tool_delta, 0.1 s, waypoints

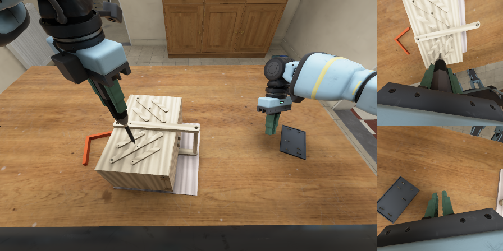R 294 452 337, 3 84 -54, -91 -20 -37, 11. L -153 222 237, 0 100 0, 87 0 -50, 29. Base. Camera 568, 0 78 62, 100 0 0

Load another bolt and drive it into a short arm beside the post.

R500467504511489479503 L500500498500502500471 B500500500
